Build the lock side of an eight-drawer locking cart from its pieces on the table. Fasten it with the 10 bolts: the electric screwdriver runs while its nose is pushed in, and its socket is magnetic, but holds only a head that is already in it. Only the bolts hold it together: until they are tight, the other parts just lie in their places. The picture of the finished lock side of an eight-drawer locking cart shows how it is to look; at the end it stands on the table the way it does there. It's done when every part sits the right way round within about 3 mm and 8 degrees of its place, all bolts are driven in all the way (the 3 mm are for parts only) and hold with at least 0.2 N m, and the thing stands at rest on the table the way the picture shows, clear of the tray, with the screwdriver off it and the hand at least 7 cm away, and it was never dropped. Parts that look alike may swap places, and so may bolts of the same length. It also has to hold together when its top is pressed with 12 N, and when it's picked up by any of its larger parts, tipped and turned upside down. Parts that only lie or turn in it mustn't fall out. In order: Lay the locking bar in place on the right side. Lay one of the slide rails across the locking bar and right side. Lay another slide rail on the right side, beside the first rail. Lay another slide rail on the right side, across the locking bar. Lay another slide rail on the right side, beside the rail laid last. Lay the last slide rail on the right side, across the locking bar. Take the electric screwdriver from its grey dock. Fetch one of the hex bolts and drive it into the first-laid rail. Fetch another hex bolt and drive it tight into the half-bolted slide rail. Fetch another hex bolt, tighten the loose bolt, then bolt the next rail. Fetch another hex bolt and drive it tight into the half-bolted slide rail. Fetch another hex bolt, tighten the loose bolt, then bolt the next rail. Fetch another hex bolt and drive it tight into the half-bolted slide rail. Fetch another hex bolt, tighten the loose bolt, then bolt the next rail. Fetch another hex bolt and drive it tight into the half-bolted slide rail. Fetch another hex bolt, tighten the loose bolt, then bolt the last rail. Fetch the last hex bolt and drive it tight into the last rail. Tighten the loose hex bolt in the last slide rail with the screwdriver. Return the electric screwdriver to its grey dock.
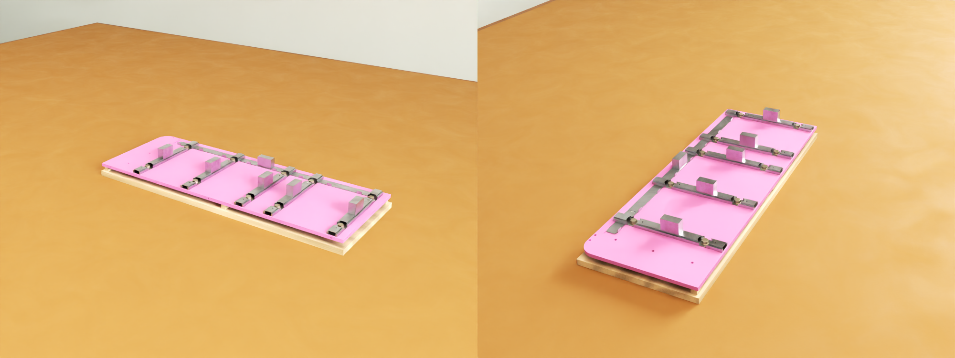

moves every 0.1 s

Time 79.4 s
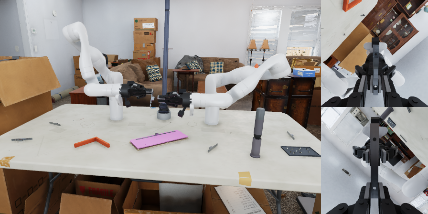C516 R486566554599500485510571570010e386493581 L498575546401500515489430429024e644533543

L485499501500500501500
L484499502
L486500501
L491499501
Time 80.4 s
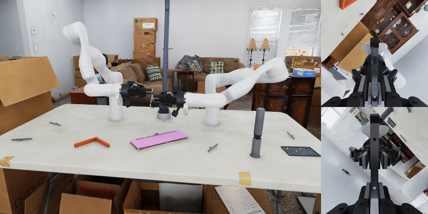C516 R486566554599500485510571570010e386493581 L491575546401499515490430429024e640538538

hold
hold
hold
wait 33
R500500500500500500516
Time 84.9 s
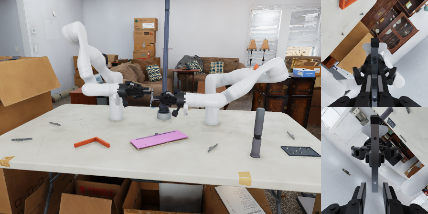C516 R483566555599500485510571569026e383492584 L492575546401499515490430429006e640537538

R457505506494499507500 L513505496499500496500
R451508507490499510500 L512510496497500490500
R447512506487498513500 L506516495496500483500
R445514507486497514500 L497521497495501478500
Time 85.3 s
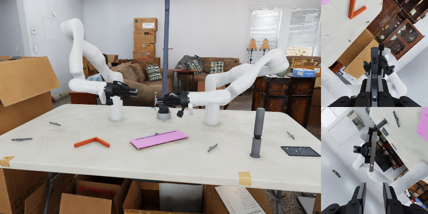C516 R462569558598512485499581559026e378486595 L497579544402512514481430432006e639524543

R444515508485496516500 L490523498494501475500
R444515508485496517494 L487524497494501474500
R447513508486495516500 L487523497494501475500
R450512507487494515500 L487521498494501477500
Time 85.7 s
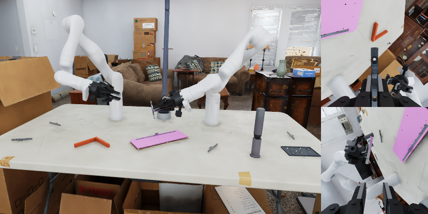C516 R442574562595529485480588543026e376480606 L493588543411543514459434437006e615496550

R455512506488493514504 L489519497495501479500
R459511506489494513500 L490517497495501480500
R462511506490494512500 L490516498496501481500
R464510507490494511500 L490515499496501482500
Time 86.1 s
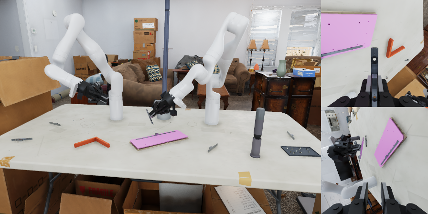C516 R422579566588546487458587524020e375478612 L488596542429570511438446443006e589482560

R466510508491493511500 L491516498496501482500
R465510508492493511500 L491515498496501483500
R465510509492493511500 L491515498496501483500
R465511511492493511500 L492515498496501482500
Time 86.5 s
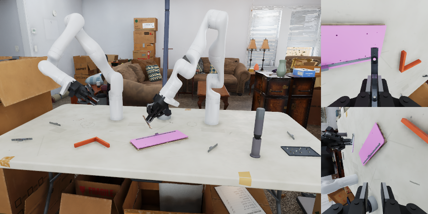C516 R407584570581557488443582509020e374477616 L484603541447585508426459446006e567477569

R466512511491492511500 L491516498496501482500
R464513512491492512500 L491518498496502481500
R460513514492491513500 L490522498497502479500
R457513517492490514500 L489524498496502478500
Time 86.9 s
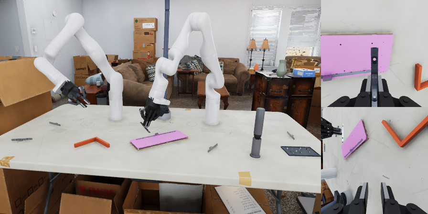C516 R392589575571569489430571492020e373477620 L480609540471596504417477450006e545480577

R454513520491487515500 L490527498496502479500
R451514523491486516500 L491529498497502481500
R451515524491485516500 L494530498498501486500
R452516525492485516500 L497528500499501492500
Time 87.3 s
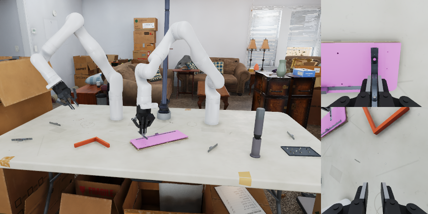C516 R373595585557582492420552469020e372476625 L476620539497600500412497452006e524491581

R453517527493484516500 L500522500
R453517529494484516500 L500516501500500499500
R455517531495484516500
R457517532495484516500 L501504501
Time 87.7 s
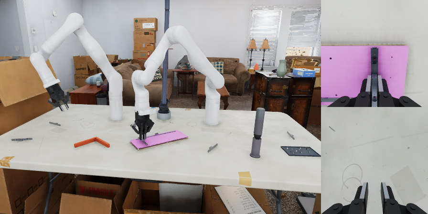C516 R353603597539592494421530447020e370475630 L476627539500600500412500452006e520496580

R457518532496483515500
R457519533497483515500
R458519532499483515500
R460518531499484515500
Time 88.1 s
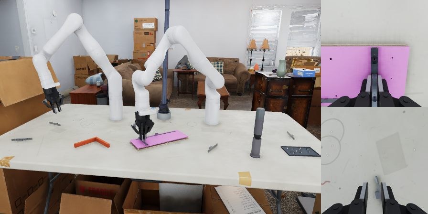C516 R335610611520598497432511427020e368476636 L476627539500600500412499452006e520496580

R463518527500485513500
R467519525500486512500
R473520519501489510500e490506501
R480521515501492507500
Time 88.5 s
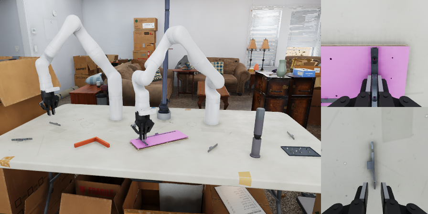C516 R320618622504600499447501415020e364478639 L476627539500600500412499452006e520496580

R489519507501495504500
R496516503
R500509500500500501500
hold
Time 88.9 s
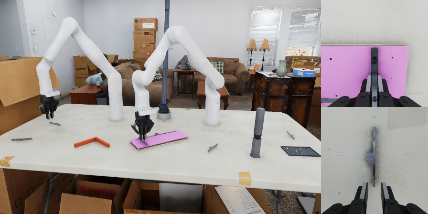C516 R317624624500600500451500413020e360481639 L476627539500600500412500452006e520496580

hold
hold
hold
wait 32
R500502500
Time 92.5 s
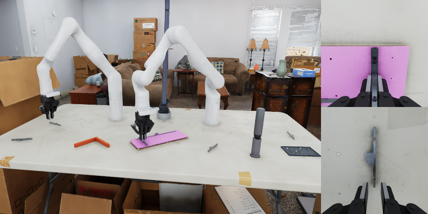C516 R317625624500600500451500413020e360481639 L476627539500600500412500452006e520496580

R500506500 L499502500
R501511500 L499503500
R501515500 L500504500500500499500
R500516500
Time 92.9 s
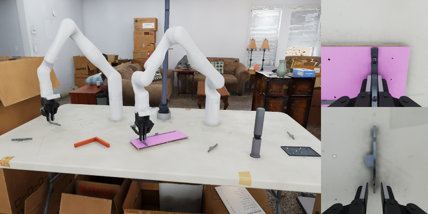C516 R318628624500600500451500413020e358483638 L476628539500600500412500452006e520496579

R500513500
R500508500
hold
hold
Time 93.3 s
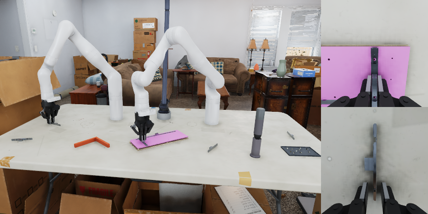C516 R318633624500600500451500413020e355485637 L476628539500600500412500452006e519497579

hold
R500500500500500500480
hold
hold
R500500500
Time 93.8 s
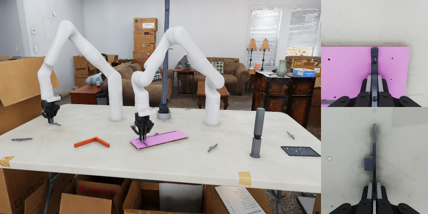C516 R318632624500600500451500413004e355485637 L476628539500600500412500452006e519496579

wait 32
L500501501
hold
hold
hold
hold
hold
hold
hold
hold
hold
hold
hold
hold
hold
hold
hold
hold
hold
hold
hold
hold
hold
hold
hold
hold
hold
hold
hold
hold
hold
hold
L500501501500500500515
L500501501500500500510
hold
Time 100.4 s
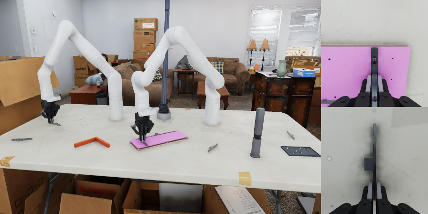C516 R318632624500600500451500413003e355485637 L476628539500600500412500452009e519496580

hold
hold
hold
hold
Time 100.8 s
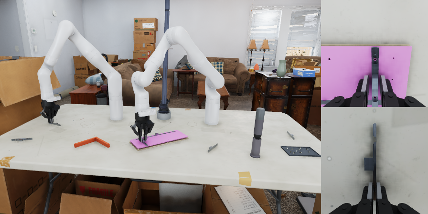C516 R318632624500600500451500413003e355485637 L476628540500600500412500452017e519497580

hold
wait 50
R500496500 L500499500
R500490499 L499498500
R503481496500501500500 L499496499
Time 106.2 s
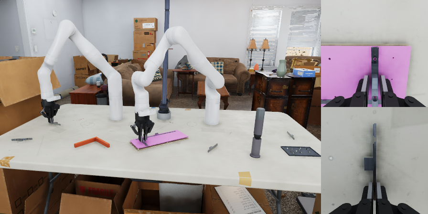C516 R318631624500600500451500413003e356484638 L476628540500600500412500452017e519496580

R510474493500503498500 L500494499
R521472485500505496500 L501492500
R532475477500507494500 L501490500
R541481471500508493500 L501488501500501501500
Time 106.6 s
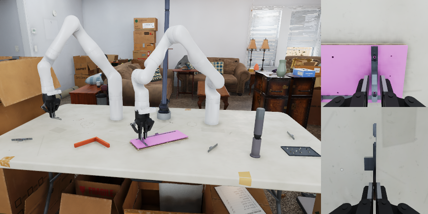C516 R326620618505600500445502416003e365478636 L476624539500600500412500452017e521495580

R544486469500509493500 L501486501500502501500
R546490468500510492500 L503485501500502502500
R545491467500510492500 L503483500501503503500
R545491469500509491500 L505483500501504505500
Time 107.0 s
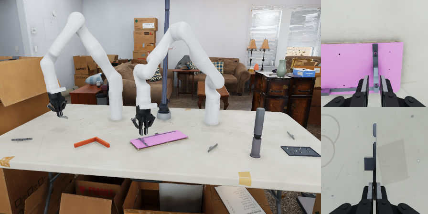C516 R344615605515599499434509425003e373474631 L477618540497600500411497455017e525490581

R544491469500509492500 L506483502501505506500
R545492470500510492500e513496487 L508484503500506507500
R546492471501510491500 L509484502500507507507
R547492473501510491500 L510484502500508508500
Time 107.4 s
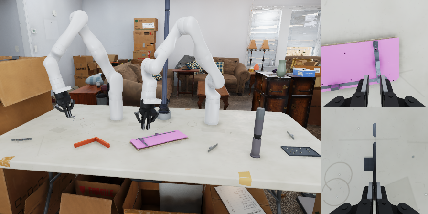C516 R363611592526597497426517435003e379472625 L480611540488599501408489463017e535483581

R548493474501510492500 L510485503500508508500
R550494476502509492500 L511485503500508509500
R550493478502509491500 L510486503500508509500
R551493479502509491500 L511486501500507509500
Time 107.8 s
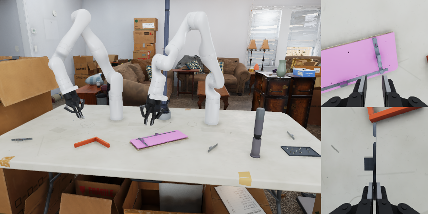C516 R384608581536593495420528447003e383471621 L484605541476597503406478474024e548477580

R552493480502510491500 L510486503500507508500
R554494483503510491500 L511487502499507508500
R552493484503509491500 L510487503499507509500
R553494485504509491500 L512487502499507509500
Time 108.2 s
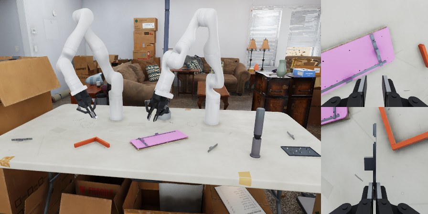C516 R404606574546589494418539458003e387471618 L488601542467594504407468483024e560473579

R552494485504509491500 L511486502499507509500
R554495487504509491500 L510487502498507509500
R554496487504509491500 L510487502498507509500
R554496488504509491500 L510488503498507509500
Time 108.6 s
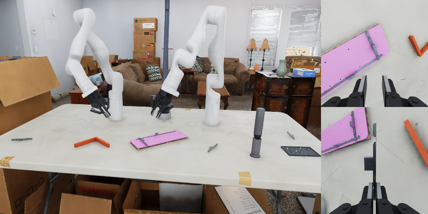C516 R429603567557582493420553473003e390471613 L493594543454589506411454495024e572471579

R553495491504509491500 L509488502498507509500
R552494491504508491500 L508490502499506508500
R552495490505508491500 L507491501499505507500
R554496490505508491500 L505492502498505507500
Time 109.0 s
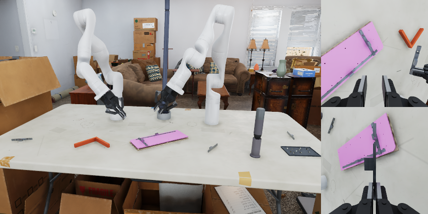C516 R451601563566575492425564487003e393473607 L496590544445583508417445503024e581470579

R556496492505508491500 L504494502498505507500
R555496494505508491500 L501498502498504506500
R552495494505507491500 L499502502499503504500
R547495495505506492500 L497505502
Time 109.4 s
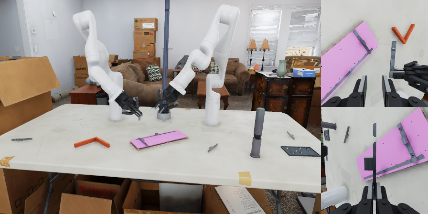C516 R474599560574567490433574500003e394477598 L497589545439579509422439510024e587471577

R540496495504506494500 L497505500500500501500
R529497496503504495500 L497505500500500501500
R518498497502503496500 L498503501
R508498497 L499501500
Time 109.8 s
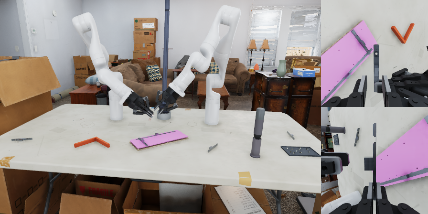C516 R487598558578562489438578508003e396481592 L496590545438578509423438510024e587472575

R503499499
hold
hold
hold
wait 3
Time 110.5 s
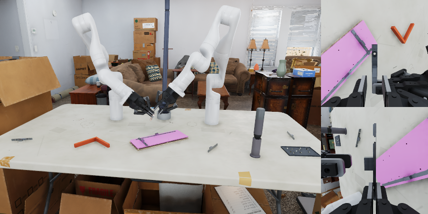C516 R488598558578562489439579508003e395481591 L496590545438578509423438510024e587472575

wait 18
L500501500
L497504501
L495507501
L491510501
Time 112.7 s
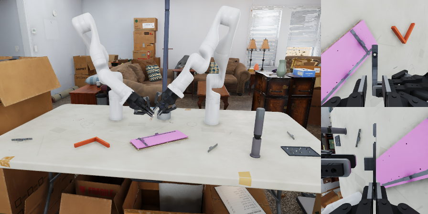C516 R488598558578562489439579508003e395481591 L494592545438578509423438510024e586473573

L489512501
L490511501
L493508500
L496504500
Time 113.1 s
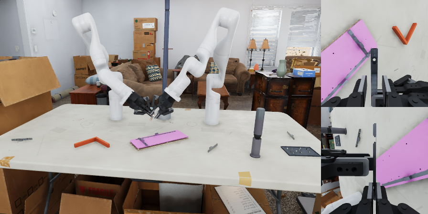C516 R488598558578562489439579508003e395481591 L490597546438578509423438510024e584476568

hold
hold
L501500500500500500476
hold
hold
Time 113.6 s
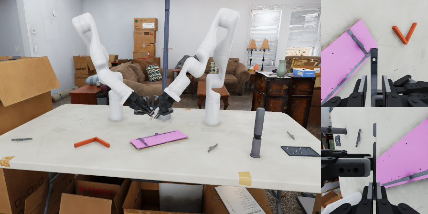C516 R488598558578562489439579508003e395481591 L490597546438578509423438510023e584476568

L500500500
hold
hold
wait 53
R501500500500500500514
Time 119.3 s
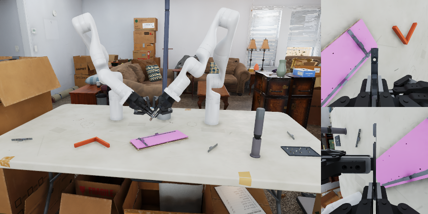C516 R488598558578562489439579508003e395481591 L491597546438578509423438511007e584476568

hold
hold
hold
R498499500
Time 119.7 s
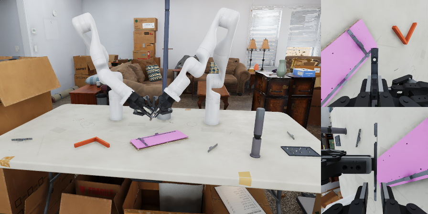C516 R488597558578562489439579508020e396481591 L490597546438578509423438510007e584476568

R494496501
R487492501 L501499500
R476489502502501501500 L504495499500500499500
R465489502504503503500 L507495499501498496500
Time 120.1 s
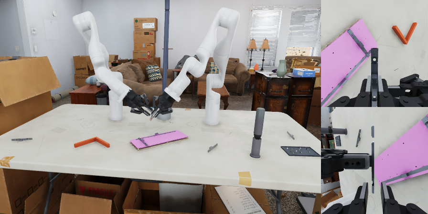C516 R483595558578562489439578509020e395477597 L491596546439578509422438510007e584475569

R455493501506504504500 L507500499503494491500e474488523
R452497500507505505500 L504508501505491487500e459489526
R455501500508505506500 L501511500504489485500e454493524
R461502501508505505500 L499515501504489485500e454497521
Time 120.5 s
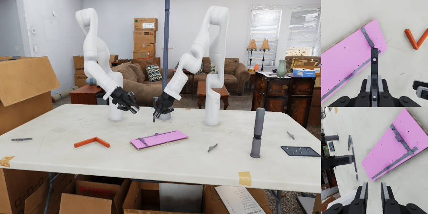C516 R466592559573567489435574519020e396472607 L493597546448585508415448500007e571472578

R462503500507505505500 L497516501503489485500
R462503499507506506500 L497517502502488485500e454503519
R462504499507506506500 L498517502502487485500e452506521
R460504498507506506500 L498518502502487484500e450509521
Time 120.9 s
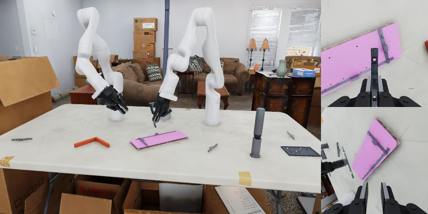C516 R449594559567574490432566533020e397470611 L492605546467594505407469480007e553473585

R457505498507507506500 L498519501501487483500e448514522
R456506497507507506500 L497521501500486483500e445518523
R453507498508508507500 L497524501499486484500
R449508499509509508500 L498528502499487485500
